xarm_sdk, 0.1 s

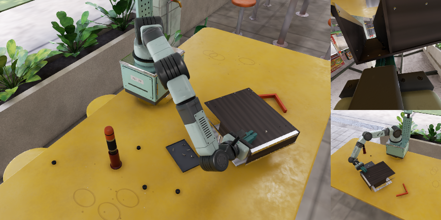R 565 -146 159, 26 95 -17, -97 26 -1, 6. Camera 673 -879 911, -42 60 -68, 82 57 0
arm.set_servo_cartesian([564.9, -146.4, 159.5, -175.9, 80.3, -100.9])
arm.set_gripper_position(56)

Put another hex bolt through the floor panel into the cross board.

arm.set_servo_cartesian([565.0, -146.3, 159.2, -173.2, 80.8, -98.3])
arm.set_gripper_position(192)
